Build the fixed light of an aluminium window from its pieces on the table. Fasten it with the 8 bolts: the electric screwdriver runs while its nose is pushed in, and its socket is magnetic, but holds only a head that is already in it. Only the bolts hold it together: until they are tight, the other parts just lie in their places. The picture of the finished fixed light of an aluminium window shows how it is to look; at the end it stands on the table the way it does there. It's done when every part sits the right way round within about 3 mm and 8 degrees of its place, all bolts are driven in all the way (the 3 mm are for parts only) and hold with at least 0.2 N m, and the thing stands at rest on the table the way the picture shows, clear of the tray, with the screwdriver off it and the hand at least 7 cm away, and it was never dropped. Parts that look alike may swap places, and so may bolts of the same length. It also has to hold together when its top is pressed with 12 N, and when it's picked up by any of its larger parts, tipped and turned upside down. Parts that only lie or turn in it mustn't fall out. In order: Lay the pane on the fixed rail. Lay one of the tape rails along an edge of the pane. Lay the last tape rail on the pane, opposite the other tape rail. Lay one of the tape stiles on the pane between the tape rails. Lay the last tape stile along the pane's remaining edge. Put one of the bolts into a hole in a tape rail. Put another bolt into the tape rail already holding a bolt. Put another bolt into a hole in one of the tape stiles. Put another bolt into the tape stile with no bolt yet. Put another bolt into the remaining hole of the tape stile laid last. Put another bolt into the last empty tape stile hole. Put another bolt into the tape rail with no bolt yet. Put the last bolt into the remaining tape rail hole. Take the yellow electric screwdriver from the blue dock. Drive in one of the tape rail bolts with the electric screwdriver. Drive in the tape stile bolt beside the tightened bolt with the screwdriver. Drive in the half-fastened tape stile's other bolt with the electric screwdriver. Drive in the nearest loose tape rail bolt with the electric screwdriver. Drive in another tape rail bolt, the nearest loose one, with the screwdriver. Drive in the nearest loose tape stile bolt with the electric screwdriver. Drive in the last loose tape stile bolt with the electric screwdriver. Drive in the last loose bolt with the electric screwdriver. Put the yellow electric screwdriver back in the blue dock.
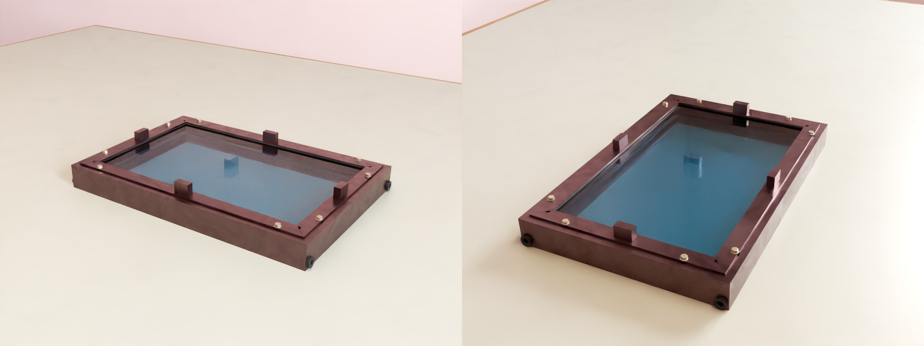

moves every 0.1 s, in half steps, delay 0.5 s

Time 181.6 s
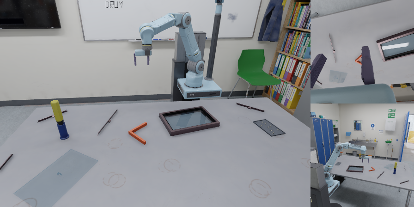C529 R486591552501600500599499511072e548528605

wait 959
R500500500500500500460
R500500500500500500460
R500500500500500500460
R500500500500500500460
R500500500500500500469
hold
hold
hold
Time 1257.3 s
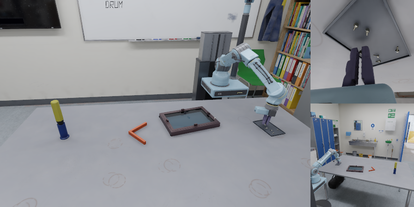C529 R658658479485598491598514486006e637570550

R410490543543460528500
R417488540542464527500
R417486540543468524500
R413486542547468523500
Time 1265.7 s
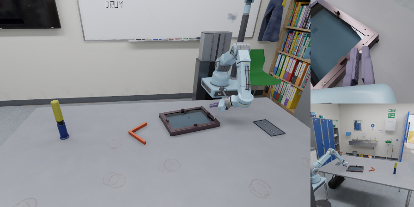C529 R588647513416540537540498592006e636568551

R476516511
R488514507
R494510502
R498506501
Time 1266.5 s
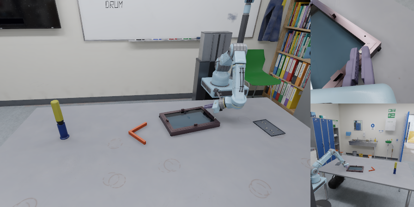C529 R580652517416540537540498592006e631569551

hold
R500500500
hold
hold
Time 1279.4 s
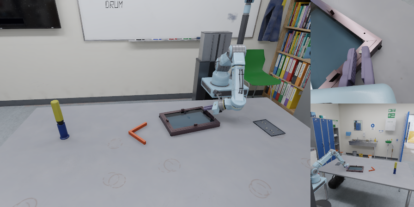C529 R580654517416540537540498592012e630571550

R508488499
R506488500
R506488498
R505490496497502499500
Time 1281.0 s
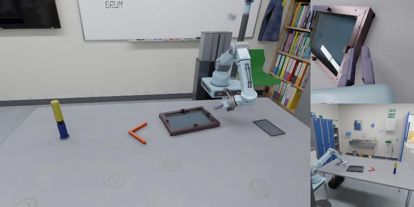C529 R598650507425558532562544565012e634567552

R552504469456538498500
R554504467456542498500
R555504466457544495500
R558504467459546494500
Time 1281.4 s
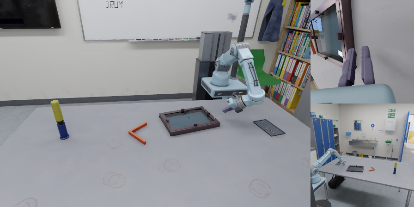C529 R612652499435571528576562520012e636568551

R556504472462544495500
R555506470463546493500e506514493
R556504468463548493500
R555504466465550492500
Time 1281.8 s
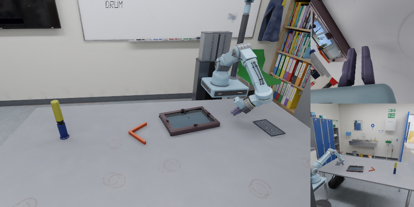C529 R623653493444579523577561480012e639570550

R554504468469548491500
R552506469470552488500
R556504468470552488500
R558504467472552489500
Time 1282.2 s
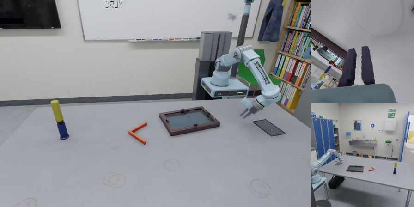C529 R635654486454587517564546439012e641573548

R555504470474552489500
R549504471476552488500e507518491
R551504470477552485500
R540504476484540487500
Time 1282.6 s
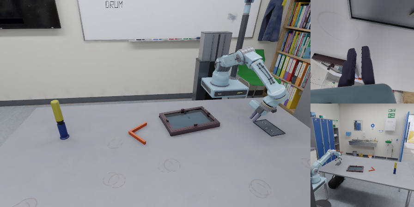C529 R647655479467594512537524411012e645576546

R527502486490526491500
R512502493494514496500
hold
R500500500
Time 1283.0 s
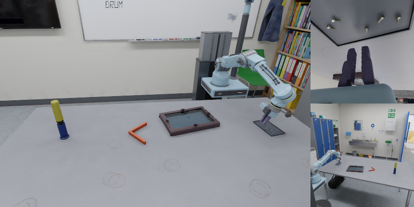C529 R660656472480598505496504400011e648581544

hold
hold
hold
hold
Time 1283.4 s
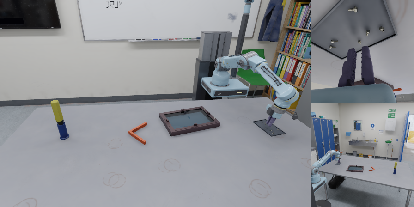C529 R662656470483599503487501401012e649582544

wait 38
R500502500
R498506501500498500500
R498512501
R496516501500498500500
R496520501500498500500
R496520501500498500500
R500518500
R503512501
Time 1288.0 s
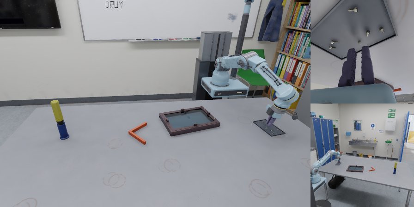C529 R662657471483599503488501401012e649583544

R504506500
R506504500
R504502500
R503500501
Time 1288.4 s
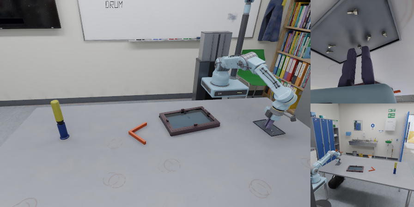C529 R662661471483599502489501401012e648584543

hold
R500500500500500500489
hold
hold
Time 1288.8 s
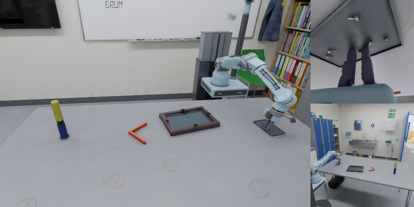C529 R663662471483599503489501401011e649585543

hold
hold
hold
hold
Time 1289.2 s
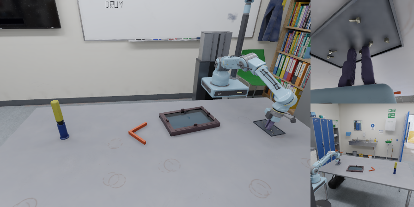C529 R663662471483599503489501401007e649585543

hold
hold
hold
hold
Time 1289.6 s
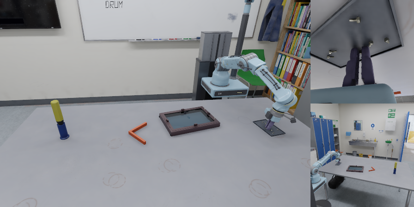C529 R663662471483599503489501401006e649585543

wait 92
R499492498500496500500
R496486500501492502500
R485482501505482507500
R475484501508468510500
R464488501511454513500
R457490506515446516500
R453492507518444519500
R451490506520444518500e490498502
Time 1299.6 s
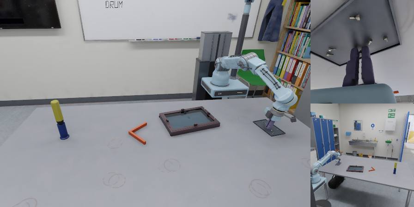C529 R662660471482598502494501400006e649583544

R455494505522446517500
R456494504524448517500
R459492505525446516500
R455494506528446517500
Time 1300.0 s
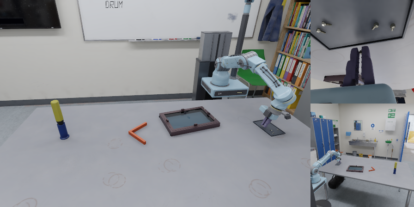C529 R654658472471596503529511405006e648581544

R453492505530446516500
R455492505532448516500
R455492505534448517500
R454494503535450519500
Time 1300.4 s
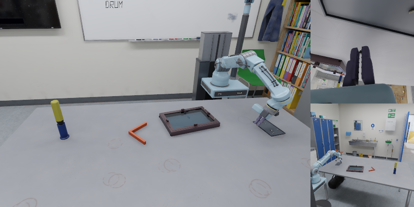C529 R644656473458591504561531427006e647581545

R456492502534454517500
R456492504535456514500e489498500
R457492506540456515500
R455492506541456517500
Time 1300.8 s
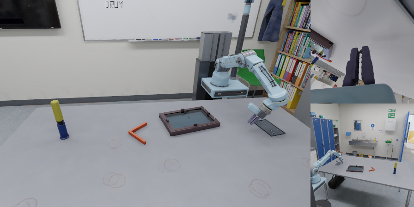C529 R634655474446584504578552467006e646580545

R456492504542456516500
R456488504544458515500
R458492503544462515500
R458490503544464515500
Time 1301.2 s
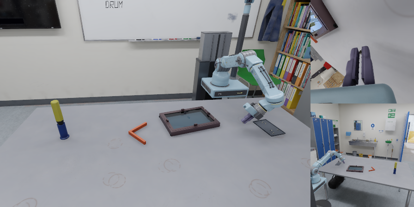C529 R624653475435576505576564511006e645580545

R456490504546464514500
R456490504549466516500
R455490505551466517500
R457492506553468514500e491504499
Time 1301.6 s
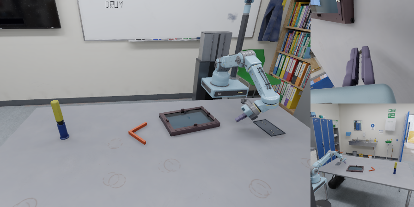C529 R613651476424565506555560558006e644580545

R459492505550470513500
R463492504546476513500
R469494503538482511500
R477496502527486509500
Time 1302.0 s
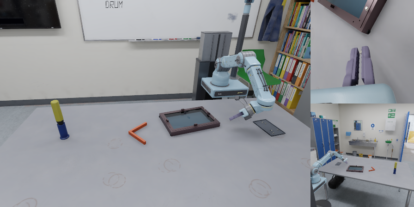C529 R603649477415553506530537588006e644581544

R489498500515492505500
R497498499
hold
hold
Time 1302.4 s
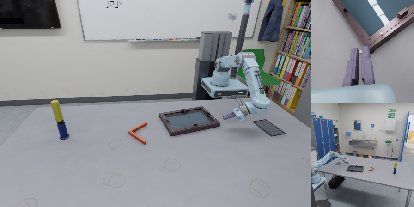C529 R596647477410544506511508599006e643582544

hold
hold
hold
hold
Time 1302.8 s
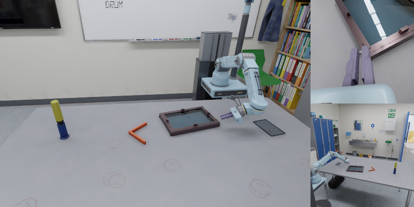C529 R594647478409541506506499600006e643583544

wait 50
R498502501
R490506502
R479510502
R470512501
R468512501
R473512502
R481514501
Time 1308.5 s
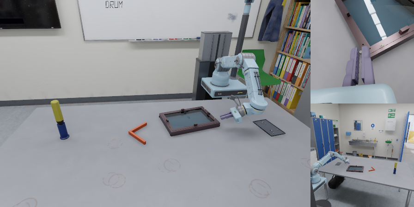C529 R593647478409541506506499600006e643583544

R489514500
R496512500
R500508500
R500506500
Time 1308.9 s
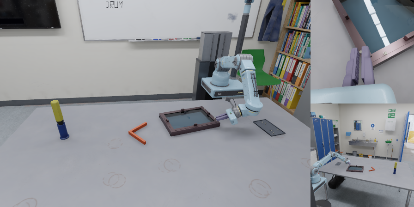C529 R586650478409541506506499600006e639585543

R500506500
hold
R501504502
hold
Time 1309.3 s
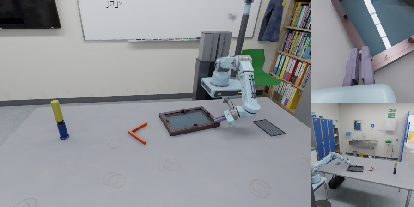C529 R585652478409541506506499600006e639586543

hold
hold
hold
hold
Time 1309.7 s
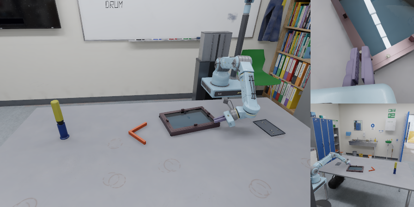C529 R585653478409541506506500600006e639587543

hold
hold
hold
hold
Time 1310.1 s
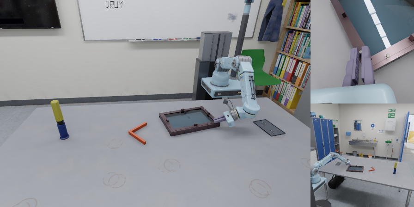C529 R585653478409541506506499600006e639587543

hold
hold
hold
hold
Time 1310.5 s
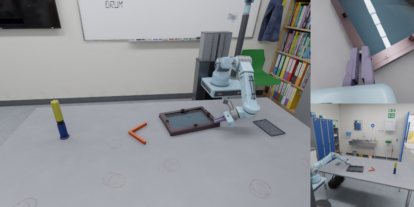C529 R585653478409541506506499600006e639587543

hold
hold
hold
hold
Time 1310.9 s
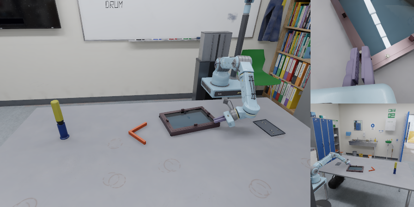C529 R585653478409541506506499600006e639587543

hold
hold
hold
hold
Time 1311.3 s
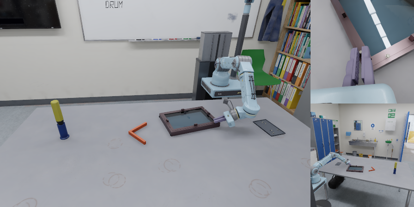C529 R585653478409541506506499600006e639587543

hold
hold
hold
hold
